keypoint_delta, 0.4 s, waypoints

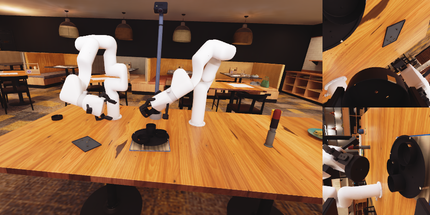R -257 297 841, 96 27 -9, -27 96 -1, 89. L -66 287 846, -80 59 8, -46 -53 -71, 72. Camera 488, 1 30 95, 100 -4 0

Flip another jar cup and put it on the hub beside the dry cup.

R416494528502559504457541503 L445498520545573534596552456
